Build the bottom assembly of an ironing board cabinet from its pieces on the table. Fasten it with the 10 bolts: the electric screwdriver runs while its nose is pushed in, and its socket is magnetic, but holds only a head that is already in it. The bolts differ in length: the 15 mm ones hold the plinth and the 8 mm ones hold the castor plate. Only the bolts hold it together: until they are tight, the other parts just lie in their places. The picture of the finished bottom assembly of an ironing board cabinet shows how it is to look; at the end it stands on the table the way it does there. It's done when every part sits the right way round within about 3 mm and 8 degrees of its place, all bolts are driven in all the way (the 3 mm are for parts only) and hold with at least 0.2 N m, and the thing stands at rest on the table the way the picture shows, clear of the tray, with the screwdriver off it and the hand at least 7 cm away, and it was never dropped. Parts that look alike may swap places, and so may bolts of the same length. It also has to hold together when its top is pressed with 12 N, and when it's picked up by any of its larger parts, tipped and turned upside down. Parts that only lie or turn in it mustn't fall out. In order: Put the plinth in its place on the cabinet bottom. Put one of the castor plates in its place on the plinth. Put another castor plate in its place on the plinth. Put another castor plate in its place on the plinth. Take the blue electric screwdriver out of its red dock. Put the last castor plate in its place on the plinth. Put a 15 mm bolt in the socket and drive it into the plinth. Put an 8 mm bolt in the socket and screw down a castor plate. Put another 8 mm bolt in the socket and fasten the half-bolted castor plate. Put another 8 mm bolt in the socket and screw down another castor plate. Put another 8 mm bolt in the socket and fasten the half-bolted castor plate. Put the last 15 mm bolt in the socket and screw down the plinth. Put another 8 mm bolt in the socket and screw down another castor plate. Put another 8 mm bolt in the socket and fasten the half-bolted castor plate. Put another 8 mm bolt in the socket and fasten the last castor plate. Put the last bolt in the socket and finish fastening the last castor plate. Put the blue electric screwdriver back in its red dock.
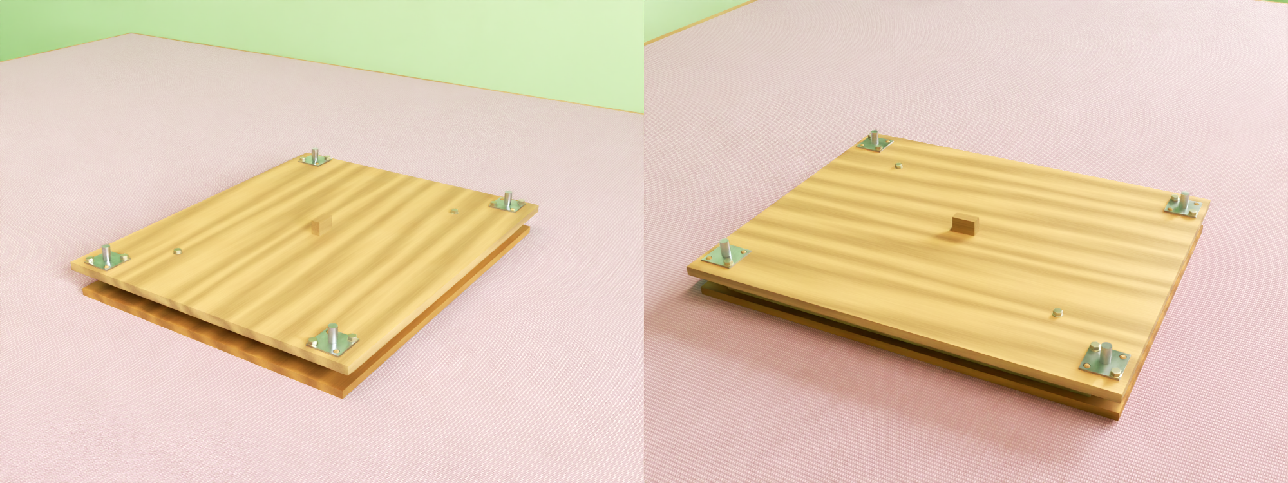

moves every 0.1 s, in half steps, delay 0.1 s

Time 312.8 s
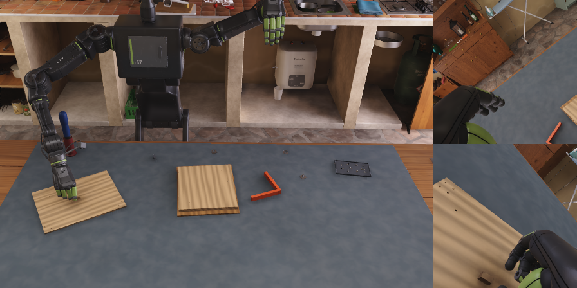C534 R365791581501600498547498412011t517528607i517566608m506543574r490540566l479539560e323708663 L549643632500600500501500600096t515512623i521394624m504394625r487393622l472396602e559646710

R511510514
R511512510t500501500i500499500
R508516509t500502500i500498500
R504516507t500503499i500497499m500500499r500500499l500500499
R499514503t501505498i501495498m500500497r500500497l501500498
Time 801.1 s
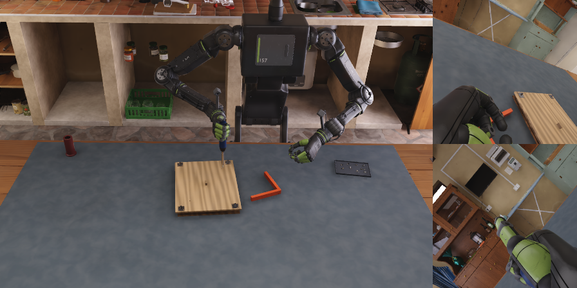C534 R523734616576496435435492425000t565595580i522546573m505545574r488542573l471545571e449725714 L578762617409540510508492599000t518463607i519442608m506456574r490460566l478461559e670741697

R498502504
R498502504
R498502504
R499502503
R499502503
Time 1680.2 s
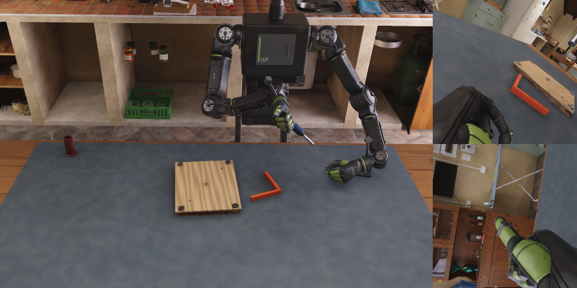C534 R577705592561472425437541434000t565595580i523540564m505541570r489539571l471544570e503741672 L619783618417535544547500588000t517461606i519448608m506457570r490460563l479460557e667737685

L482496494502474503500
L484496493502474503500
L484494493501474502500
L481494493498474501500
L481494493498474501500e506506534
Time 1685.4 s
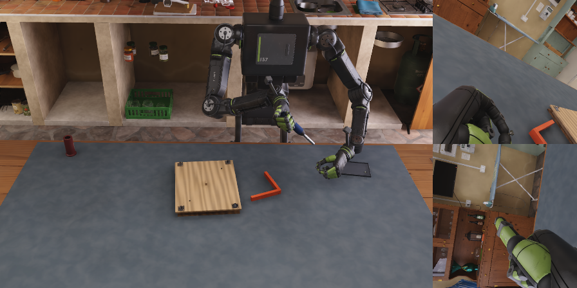C534 R577705592561472426437541434000t565595580i523540564m505541570r489539571l471544570e503741672 L607779611406533495495500600000t517461606i519448608m506457571r490460564l479461557e671741707

hold
hold
hold
Li500501500
hold
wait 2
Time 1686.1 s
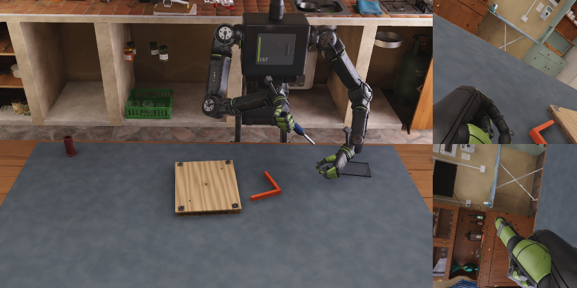C534 R577705592561472426437541434000t565595580i523540564m505541570r489539571l471544570e503741672 L607779611406533495495500600000t517461606i519448608m506457571r490460564l479461557e671741707

Lt501499499
hold
hold
Lt500499500
hold
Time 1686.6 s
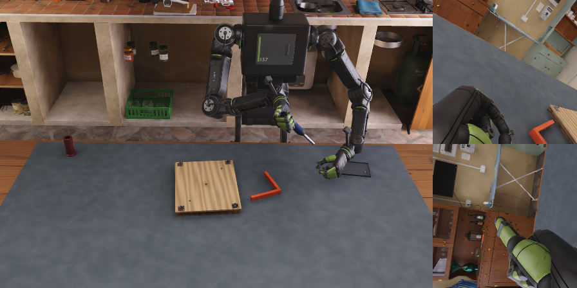C534 R577705592561472426437541434000t565595580i523540564m505541570r489539571l471544570e503741672 L607779611406533495495500600000t518461606i519448608m506457571r490460564l479461557e671741707

hold
hold
hold
hold
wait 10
Li500501499
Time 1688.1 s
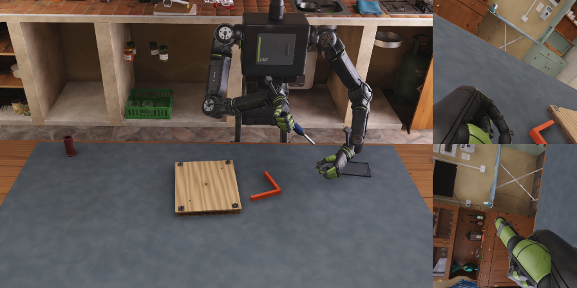C534 R577705592561472426437541434000t565595580i523540564m505541570r489539571l471544570e503741672 L607779611406533495495500600000t517461606i519448608m506457571r490460564l479461557e671741707

R497498502
R497508502
R498520501499500498500
R498544501498500497500e491510515
R496564500497498495500
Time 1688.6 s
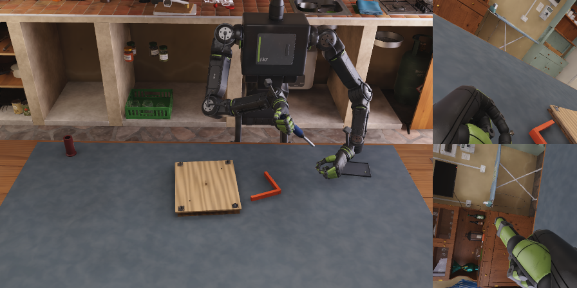C534 R577711592560471426438541433000t565595580i523540564m505541570r489539571l471544570e502742675 L607778611406533495495500600000t517461606i519448608m506457571r490460564l479461557e671741707

R496576500497498495500
R498578501497498495500i500501496
R504566502
R509548504501498497500
R512530504
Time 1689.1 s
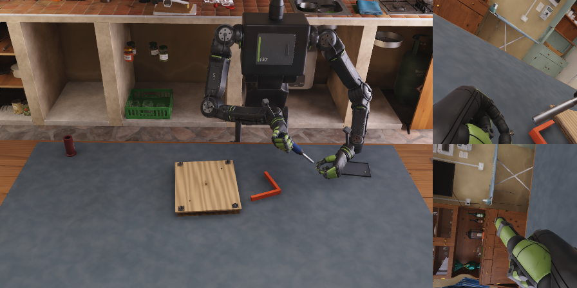C534 R578729592561466428440541431000t565595580i523540564m505541570r489539571l471544570e502747682 L607778611406533495495500600000t517461606i519448608m506457571r490460564l479461557e671741707

R512518504
R509508504
R504502502
hold
R499498503
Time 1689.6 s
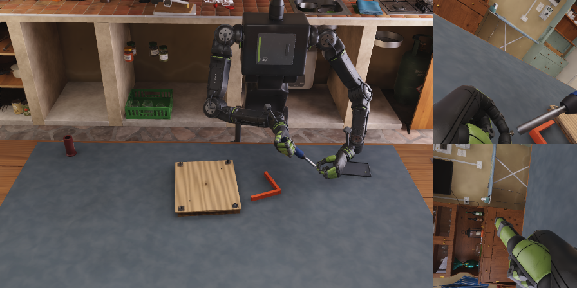C534 R580733592561466428441541431000t565595580i523540564m505541570r489539571l471544570e504748683 L607779611406533495495500600000t517461606i519448608m506457571r490460564l479461557e671741706

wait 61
L498494504
L498494504500502500500
L498494504502502499500
L498494504503502501500
L496492505
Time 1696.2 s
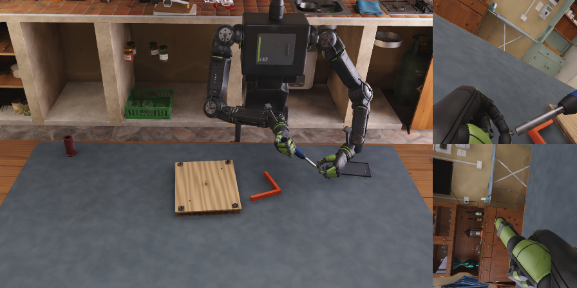C534 R580733592561466428441541431000t565595580i523540564m505541570r489539571l471544570e504748683 L607778611406533497496499600000t517461606i519448608m506457571r490460564l479461557e672741706

hold
L497494502
L496494500
L496496500497500499500
L497498502495496499500
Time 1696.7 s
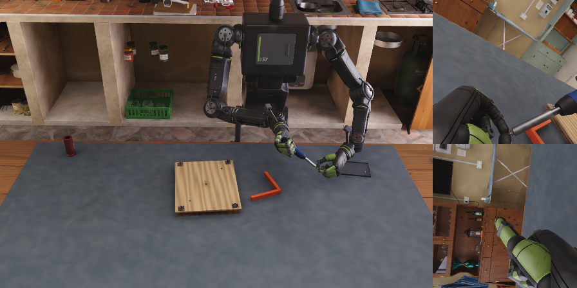C534 R580733592561466428441541431000t565595580i523540564m505541570r489539571l471544570e504748683 L607777611405532497497498600000t517461606i519448608m506457571r490460564l479461557e673741706

L497498502500500500500
L494498501507506500500
R498496501 L497498499503502501500
L498498501492494498500
L495500503497498499500
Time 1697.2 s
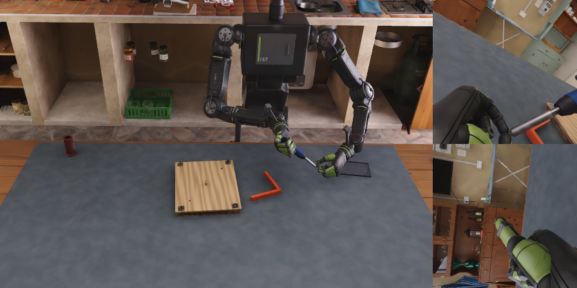C534 R580733592561467428440541431000t565595580i523540564m505541570r489539571l471544570e504748683 L606777611405532497497499600000t517461606i519448608m506457571r490460564l479461557e672741707

L494498501508508502500
L497500499505504501500
L497500499492492498500
hold
R498496504499500498500 L498496504500502500500
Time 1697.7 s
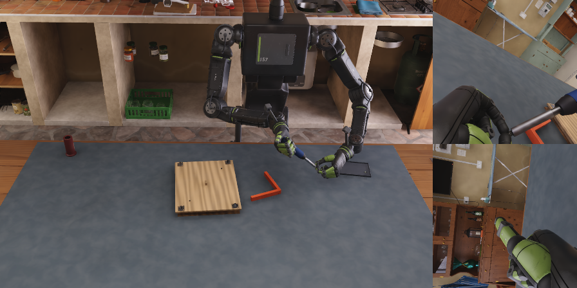C534 R580733592561467428440541431000t565595580i523540564m505541570r489539571l471544570e504748683 L606778611405532496496499600000t517461606i519448608m506457571r490460564l479461557e671741706

L497496502508508502500
L498498501510508501500
L501496502510508501500
L501494502507508500500e512486481
L499494503500500500500
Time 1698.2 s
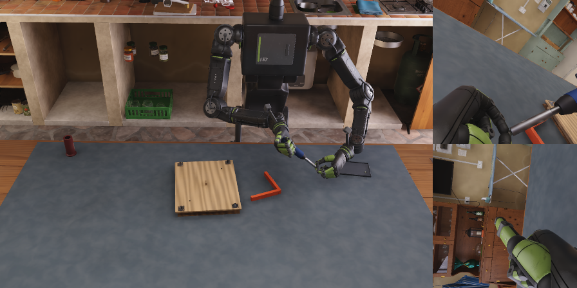C534 R580733592561466428441541430000t565595580i523540564m505541570r489539571l471544570e504748683 L606777611405531503501493600000t517461606i519448608m506457571r490460564l479461557e673739702

L500494504489490497500
L500494504484486496500
L499496505484486496500
L498496504493494500500
L499496503507506503500
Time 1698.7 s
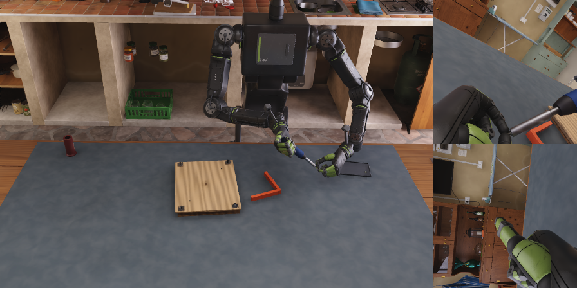C534 R580733592561466428441541430000t565595580i523540564m505541570r489539571l471544570e504748683 L606777611406533492493503600000t517461606i519448608m506457571r490460564l479461557e672742708

L500496500514512503500
L500498500514514501500
L500496500504506500500
L499496503495494499500
L499500505493492500500
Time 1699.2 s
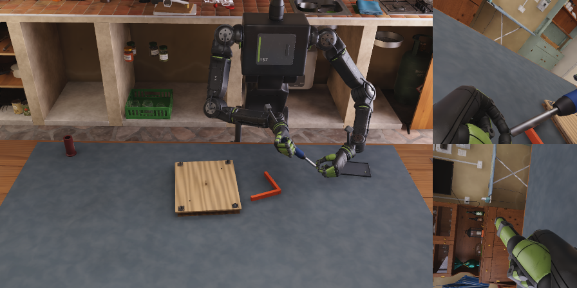C534 R580733592561466428441541431000t565595580i523540564m505541570r489539571l471544570e504748683 L606776611405532501500496600000t517461606i519448608m506457571r490460564l479461557e674739705

L499500503
L498504501
L500504500499500498500
L503504501
L504504502
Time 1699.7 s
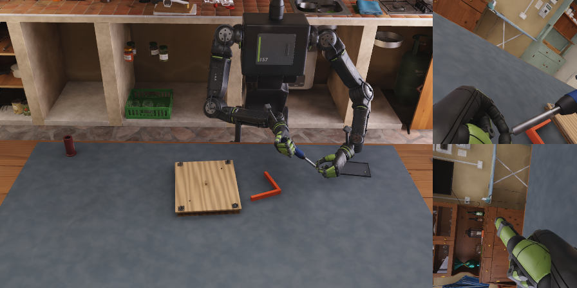C534 R580733592561466428441541431000t565595580i523540564m505541570r489539571l471544570e504748683 L607778611405533498497499600000t517460606i519448608m506457571r490460564l479461557e672741706

L502502503
L502502503
hold
hold
hold
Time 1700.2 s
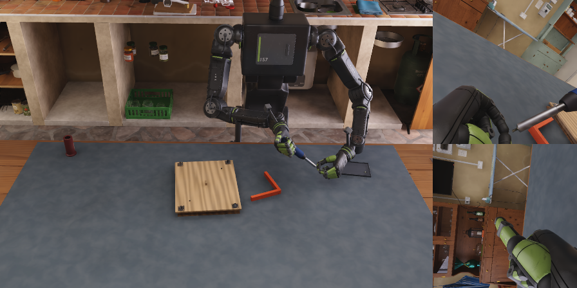C534 R580733592561466428441541430000t565595580i523540564m505541570r489539571l471544570e504748683 L608779611405533498497498600000t517460606i519448608m506457571r490460564l479461557e672741706

hold
hold
hold
hold
hold
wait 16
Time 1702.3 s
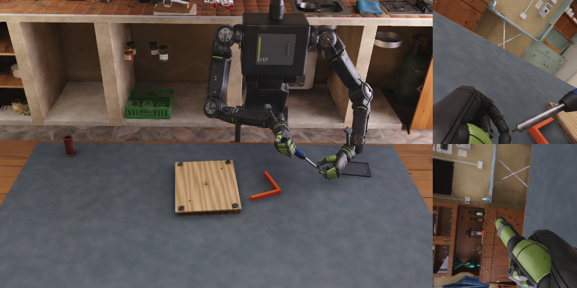C534 R580733592561466428441541430000t565595580i523540564m505541570r489539571l471544570e504748683 L608779611405533498497499600000t517460606i519448608m506457571r490460564l479461557e672741706

hold
hold
hold
hold
hold
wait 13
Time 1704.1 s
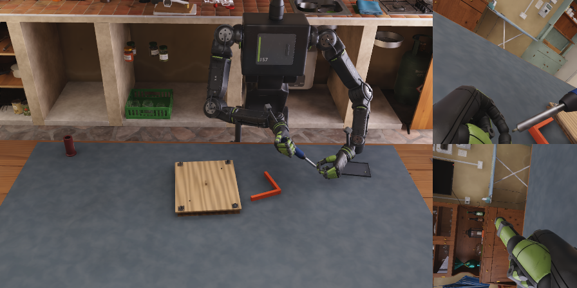C534 R580733592561466428441541430000t565595580i523540564m505541570r489539571l471544570e504748683 L608779611405533498497499600000t517460606i519448608m506457571r490460564l479461557e672741706

hold
hold
hold
hold
hold
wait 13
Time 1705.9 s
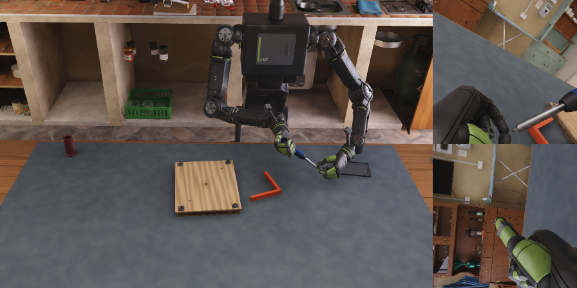C534 R580733592561466428441541430000t565595580i523540564m505541570r489539571l471544570e504748683 L608779611405533498497499600000t517460606i519448608m506457571r490460564l479461557e672741706

hold
hold
hold
hold
hold
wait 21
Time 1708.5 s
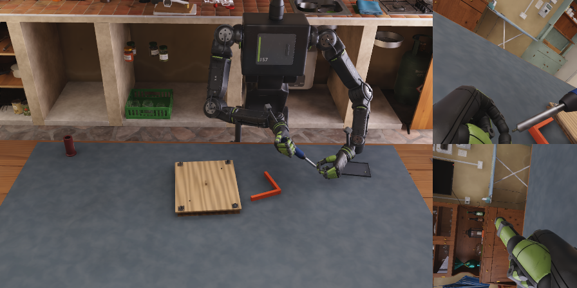C534 R580733592561466428441541430000t565595580i523540564m505541570r489539571l471544570e504748683 L608779611405533498497498600000t517460606i519448608m506457571r490460564l479461557e672741706

hold
hold
hold
hold
hold
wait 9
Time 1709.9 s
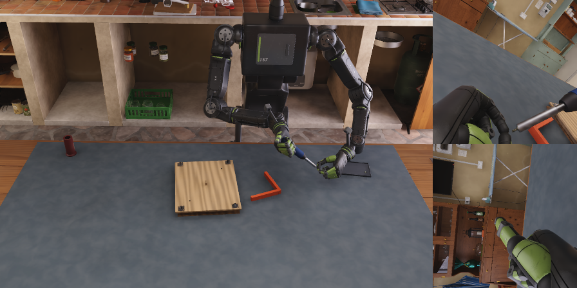C534 R580733592561466428441541430000t565595580i523540564m505541570r489539571l471544570e504748683 L608779611405533498497499600000t517460606i519448608m506457571r490460564l479461557e672741706

hold
hold
hold
hold
hold
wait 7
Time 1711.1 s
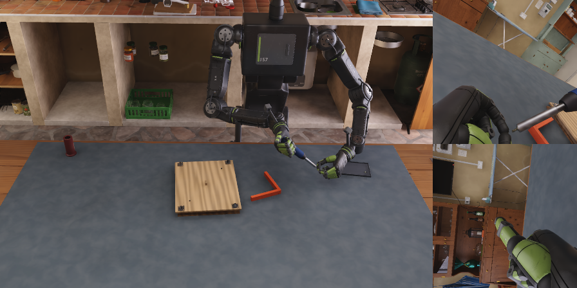C534 R580733592561466428441541430000t565595580i523540564m505541570r489539571l471544570e504748683 L608779611405533498497499600000t517460606i519448608m506457571r490460564l479461557e672741706

hold
hold
hold
hold
hold
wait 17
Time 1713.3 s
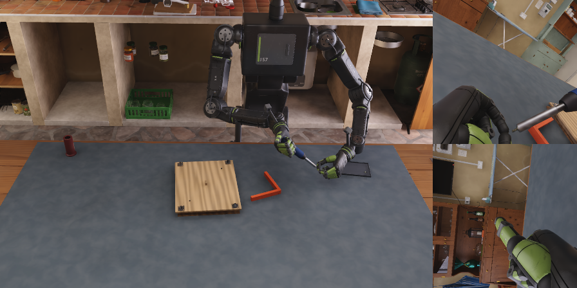C534 R580733592561466428441541430000t565595580i523540564m505541570r489539571l471544570e504748683 L608779611405533498497499600000t517460606i519448608m506457571r490460564l479461557e672741706

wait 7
R497494502
R493490500
R485486495501500502500e487492489
R479484492500500504500
R467482485499500510500
R457478475499500514500
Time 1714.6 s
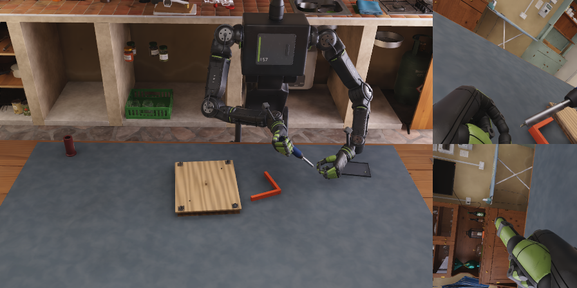C534 R576730590562468428439538430000t565595580i523540564m505541570r489539571l471544570e500746681 L608779611405533498497498600000t517460606i519448608m506457571r490460564l479461557e672741706

R451476466497498518500
R448480461495498522500
R447482460496498524500
R447482460497498525500e454460474
R447482460497498525500
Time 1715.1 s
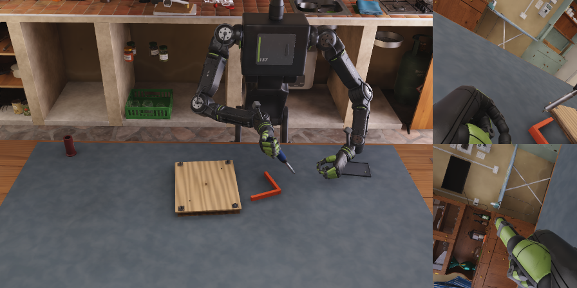C534 R563726579569478431434522428000t565595580i523540564m505541570r489539571l471544570e488738675 L608779611406533498497499600000t517460606i519448608m506457571r490460564l479461557e672741706

R447484460497498525500
R450488460497498525500 L497498502t500501500i500500499m500500501r500500501
R450488460494500525500 L493498500t500502500i500497500m500500502r500500502l500500501
R451490462494500525500 L481494493t500503500i499495500m500500502l500500502
R451494462497498525500 L469490484m500500502r500500502
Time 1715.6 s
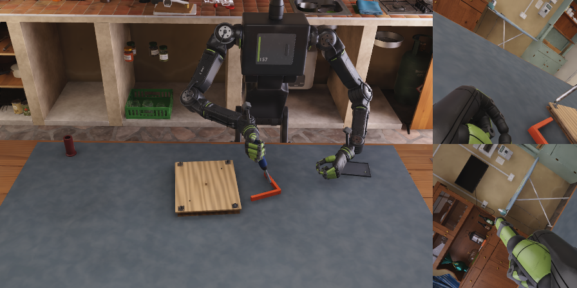C534 R549724568573491432432502427000t565595580i523540564m505541570r489539571l471544570e479729671 L606779611405533498497498600000t517462606i519445608m506457573r490460565l478461559e671741705

R452498464497498525500 L451486474e489500462
R452504464496498524500 L436482464500498500500m500499501
R458514465496498524500 L423478458i500499500
R462520469496500524500e498486489 L416474455497498499500
R471530476498500520500 L414472454
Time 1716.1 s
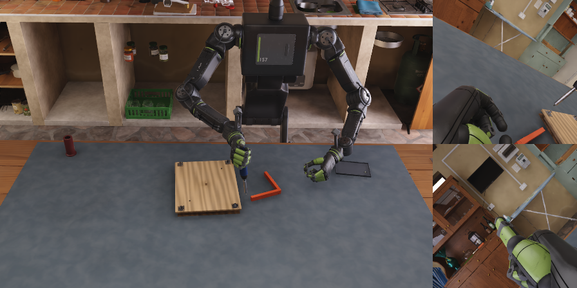C534 R538727558575505434435484426000t565595580i523540564m505541570r489539571l471544570e475724669 L588774600405532497496499600000t517464606i519442608m507456574r490460566l478461559e665741693

R477534481498500515500 L416472455
R487532489499500510500 L427476460
R492528495500500507500 L442480467
R497518499 L460484477e479484459
R499508503 L474488488
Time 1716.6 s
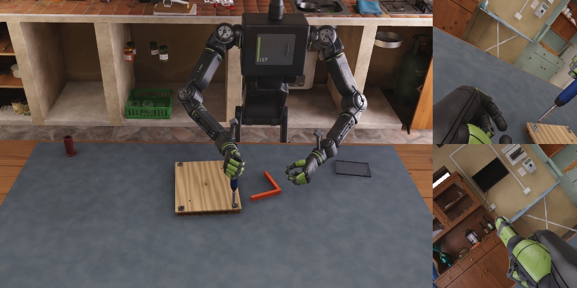C534 R534736555574510434437477426000t565595580i523540564m505541570r489539571l471544570e478727669 L570769590406533496496500600000t517464606i519442608m506456574r490460566l478461559e656738678

R499502503 L488494496
hold
hold
R501496502501500502500
hold
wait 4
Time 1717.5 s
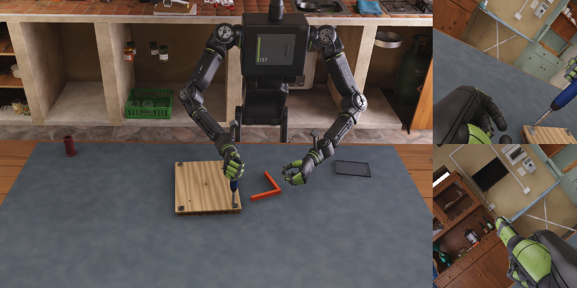C534 R534737555574511434437477426000t565595580i523540564m505541570r489539571l471544570e478727669 L568769589406533496496500600000t517464606i519442608m506456574r490460566l478461559e656737676

hold
hold
hold
hold
hold
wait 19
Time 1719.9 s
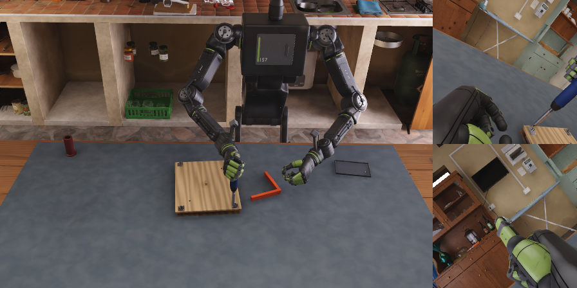C534 R534737555574511434437477426000t565595580i523540564m505541570r489539571l471544570e478727669 L568769589406533496496500600000t517464606i519442608m506456574r490460566l478461559e656737676

hold
hold
hold
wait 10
R502498503
R502500503
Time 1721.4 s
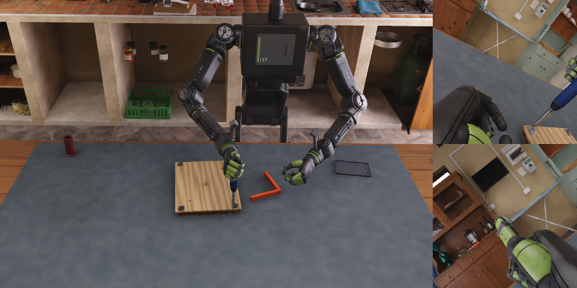C534 R534737555574511434437477426000t565595580i523540564m505541570r489539571l471544570e478727669 L568769589406533496496500600000t517464606i519442608m506456574r490460566l478461559e656737676

R502502503
R500502504
R500502504
R499500503
R498500501
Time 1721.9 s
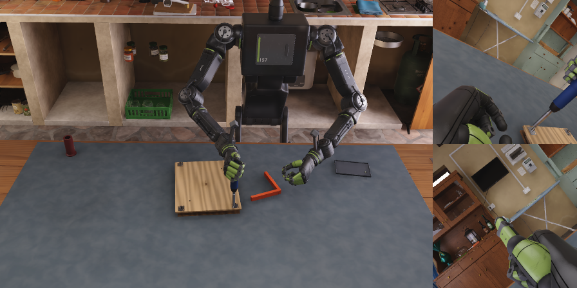C534 R534738555574510434437477426000t565595580i523540564m505541570r489539571l471544570e478728670 L568769589406533496496500600000t517464606i519442608m506456574r490460566l478461559e656737676

hold
R499500503
hold
hold
hold
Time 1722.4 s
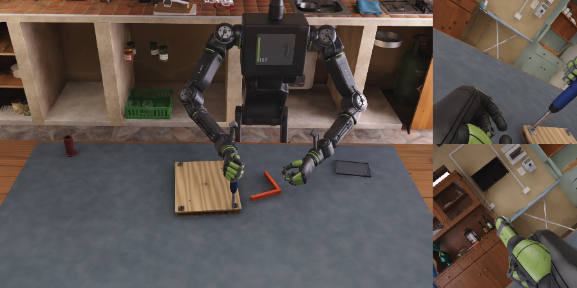C534 R534739555574511434437477426000t565595580i523540564m505541570r489539571l471544570e479728670 L568769589406533496496500600000t517464606i519442608m506456574r490460566l478461559e656737676

hold
hold
hold
hold
hold
hold
hold
hold
hold
hold
hold
hold
R501498502
hold
R501500502
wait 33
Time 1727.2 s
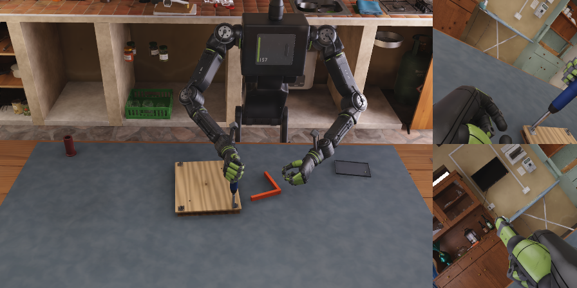C534 R534739555574510434437477426000t565595580i523540564m505541570r489539571l471544570e479728670 L568769589406533496496500600000t517464606i519442608m506456574r490460566l478461559e656737676

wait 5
R499498503
hold
R499500503
hold
R502504503501500502500
R502506503
R499510503
R499512503
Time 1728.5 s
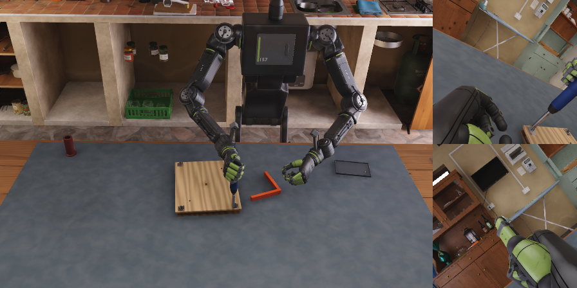C534 R534740555574511434437477426000t565595580i523540564m505541570r489539571l471544570e479728670 L568768589406533496496500600000t517464606i519442608m506456574r490460566l478461559e656737676

hold
R500510504
hold
hold
R499508505
